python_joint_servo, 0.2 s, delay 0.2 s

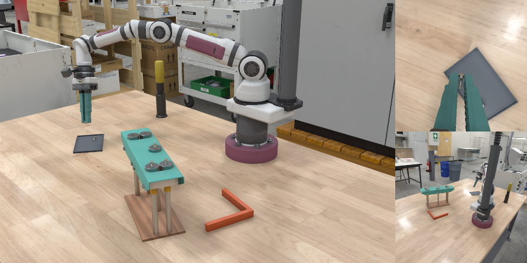R joints 56 65 42 -10 93 78, 363 -410 105, 21 23 -95, 25 -95 -18, 8. Camera 1021 874 600, -62 -69 -36, -74 67 -2
arm.servo_j([0.983, 1.135, 0.734, -0.171, 1.624, 1.361])
arm.gripper.move(0.008)

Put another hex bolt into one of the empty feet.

arm.servo_j([0.934, 1.025, 0.853, -0.101, 1.831, 1.118])
arm.gripper.move(0.000)
